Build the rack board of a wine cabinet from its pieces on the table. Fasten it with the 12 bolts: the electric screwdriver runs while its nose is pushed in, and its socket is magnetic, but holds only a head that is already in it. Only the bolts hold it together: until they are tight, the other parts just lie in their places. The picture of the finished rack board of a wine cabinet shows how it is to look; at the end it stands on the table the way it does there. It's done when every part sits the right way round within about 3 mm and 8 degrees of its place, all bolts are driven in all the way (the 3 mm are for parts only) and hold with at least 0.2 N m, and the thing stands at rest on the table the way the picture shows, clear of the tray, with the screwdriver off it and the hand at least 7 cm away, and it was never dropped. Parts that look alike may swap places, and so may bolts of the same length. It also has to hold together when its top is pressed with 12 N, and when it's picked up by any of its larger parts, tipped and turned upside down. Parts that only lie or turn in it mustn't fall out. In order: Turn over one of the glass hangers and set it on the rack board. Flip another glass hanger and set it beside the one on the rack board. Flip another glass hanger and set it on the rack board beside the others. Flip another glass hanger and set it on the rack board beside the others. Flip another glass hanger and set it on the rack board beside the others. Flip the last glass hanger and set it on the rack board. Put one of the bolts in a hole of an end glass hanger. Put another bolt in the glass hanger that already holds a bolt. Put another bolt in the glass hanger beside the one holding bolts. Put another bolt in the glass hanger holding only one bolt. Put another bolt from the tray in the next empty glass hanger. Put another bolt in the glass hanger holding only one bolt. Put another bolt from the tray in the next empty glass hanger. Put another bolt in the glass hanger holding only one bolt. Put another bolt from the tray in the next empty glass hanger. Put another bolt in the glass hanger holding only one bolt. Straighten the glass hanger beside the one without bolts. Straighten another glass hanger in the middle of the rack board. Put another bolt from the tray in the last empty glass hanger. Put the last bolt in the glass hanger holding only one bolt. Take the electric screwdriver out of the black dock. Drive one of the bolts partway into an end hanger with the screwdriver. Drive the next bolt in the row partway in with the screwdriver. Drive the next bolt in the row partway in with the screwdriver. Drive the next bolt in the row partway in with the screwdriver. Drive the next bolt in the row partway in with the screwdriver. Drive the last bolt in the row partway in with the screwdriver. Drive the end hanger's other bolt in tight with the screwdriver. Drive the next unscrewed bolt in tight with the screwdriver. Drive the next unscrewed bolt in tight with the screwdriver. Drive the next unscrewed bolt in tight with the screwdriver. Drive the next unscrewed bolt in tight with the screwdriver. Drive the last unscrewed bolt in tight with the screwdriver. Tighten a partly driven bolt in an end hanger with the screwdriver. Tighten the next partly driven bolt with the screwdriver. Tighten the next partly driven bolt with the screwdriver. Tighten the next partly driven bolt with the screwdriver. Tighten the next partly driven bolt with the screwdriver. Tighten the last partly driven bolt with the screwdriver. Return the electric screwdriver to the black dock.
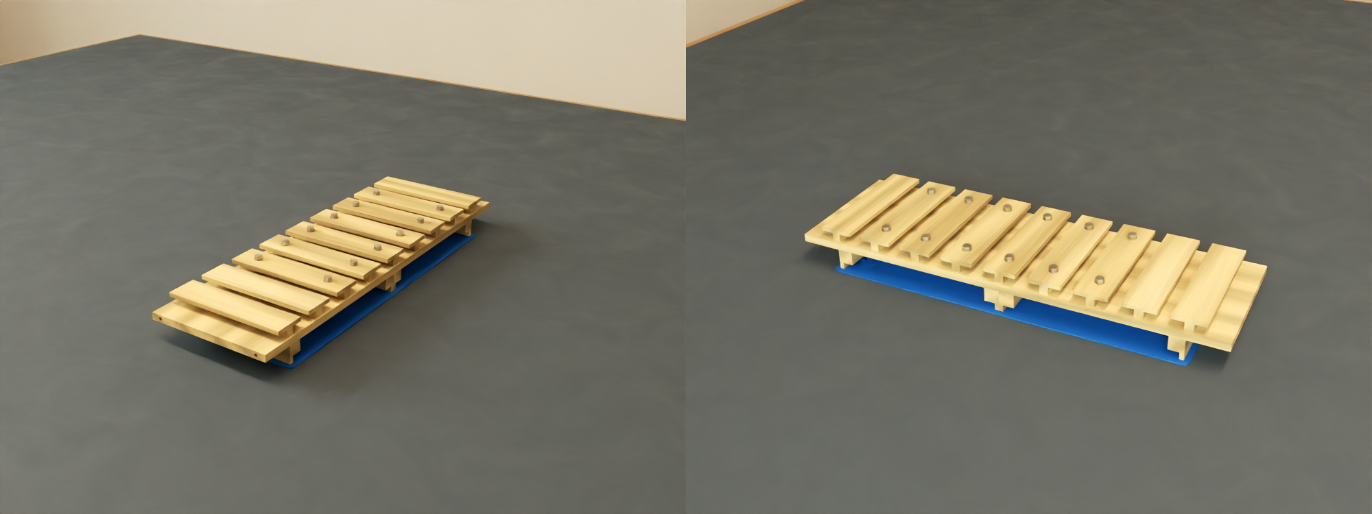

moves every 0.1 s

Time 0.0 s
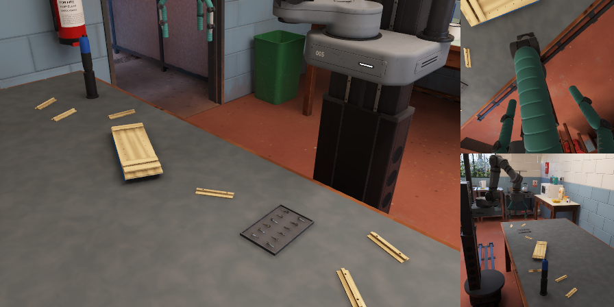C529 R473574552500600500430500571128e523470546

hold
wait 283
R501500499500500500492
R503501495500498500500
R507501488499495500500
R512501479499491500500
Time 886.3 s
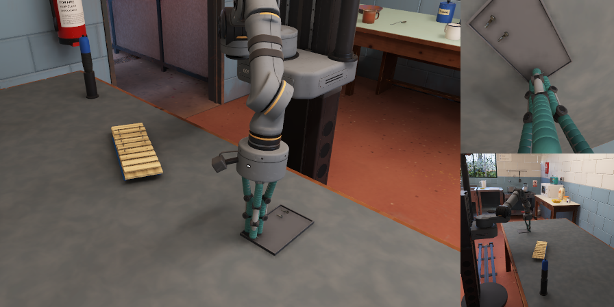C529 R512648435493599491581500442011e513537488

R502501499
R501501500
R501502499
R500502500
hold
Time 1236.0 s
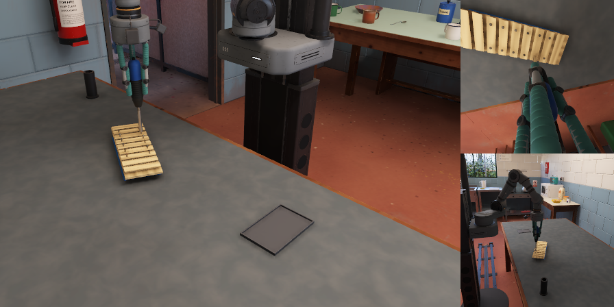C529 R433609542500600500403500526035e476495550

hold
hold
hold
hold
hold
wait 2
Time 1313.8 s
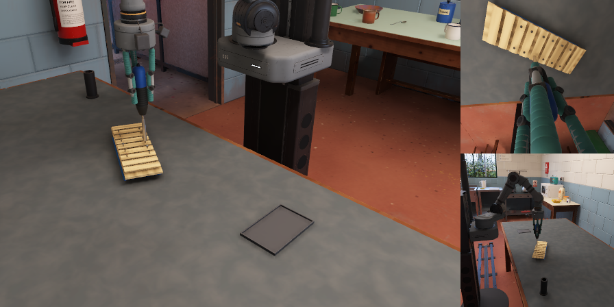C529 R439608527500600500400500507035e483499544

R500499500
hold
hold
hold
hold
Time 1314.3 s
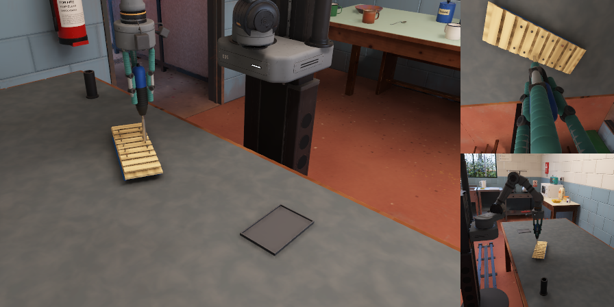C529 R439608527500600500400500507035e483499544

hold
hold
hold
hold
hold
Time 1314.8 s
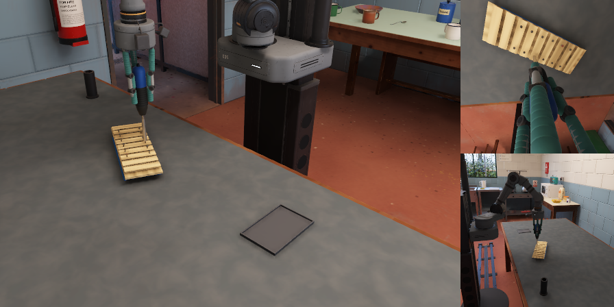C529 R439608527500600500400500507035e483499544

hold
hold
hold
hold
hold
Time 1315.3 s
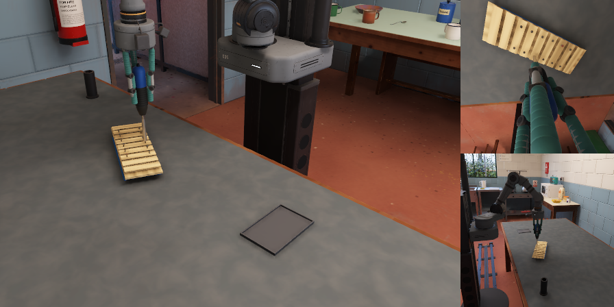C529 R439608527500600500400500507035e483499544

hold
hold
hold
hold
hold
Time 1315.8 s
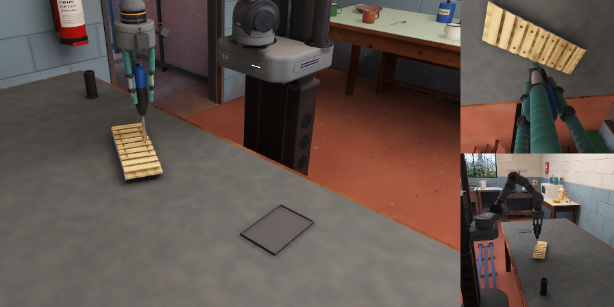C529 R439608527500600500400500507035e483499544

hold
hold
hold
hold
hold
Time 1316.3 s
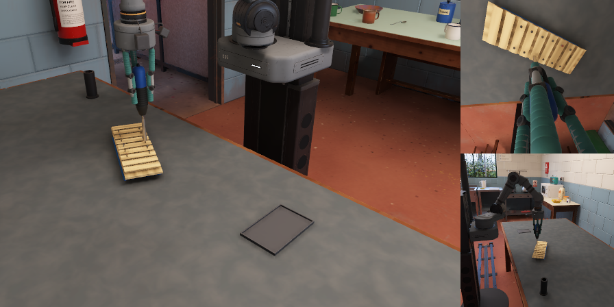C529 R439608527500600500400500507035e483499544

hold
hold
hold
hold
hold
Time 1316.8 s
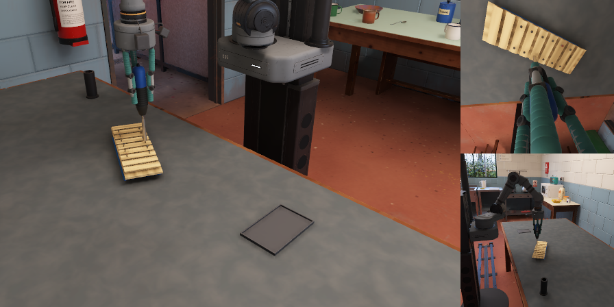C529 R439608527500600500400500507035e483499544

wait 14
R499498499
hold
hold
hold
hold
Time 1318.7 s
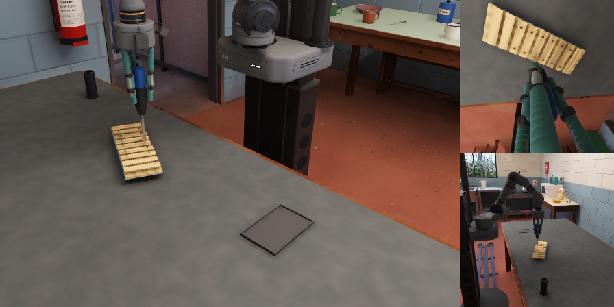C529 R439608527500600500400500507035e483499544

hold
hold
hold
hold
hold
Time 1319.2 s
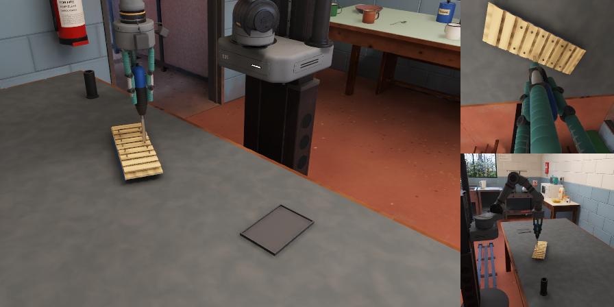C529 R439608527500600500400500507035e483499544

hold
hold
hold
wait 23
R500501500
R500502500
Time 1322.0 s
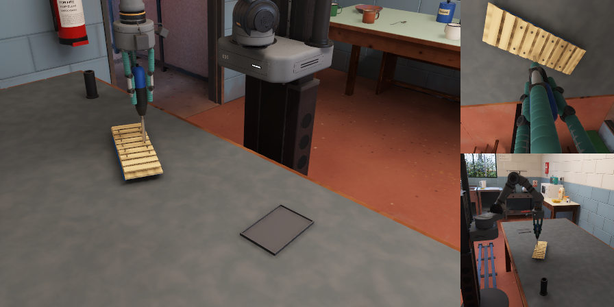C529 R439609527500600500400500507035e483499544

hold
hold
hold
hold
hold
hold
hold
R500501500
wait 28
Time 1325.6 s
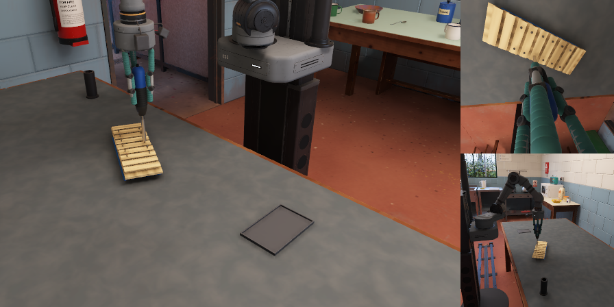C529 R439609527500600500400500507035e483499544

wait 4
R500500500
R500499500
hold
hold
hold
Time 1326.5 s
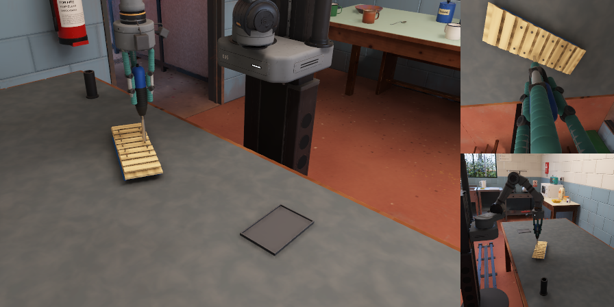C529 R439609527500600500400500507035e483499544

hold
R500499500
hold
hold
hold
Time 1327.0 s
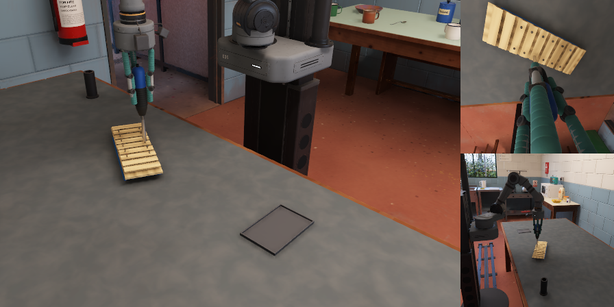C529 R439609527500600500400500507035e483499544

hold
hold
hold
hold
hold
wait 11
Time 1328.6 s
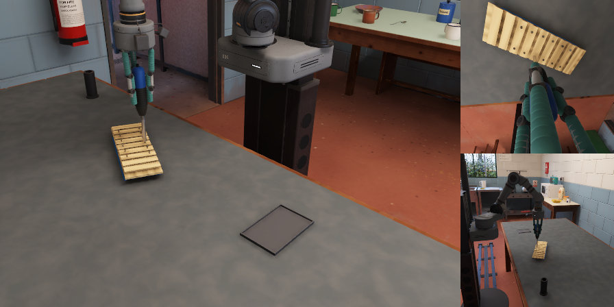C529 R439609527500600500400500507035e483499544

R500500500
hold
R500500500
hold
hold
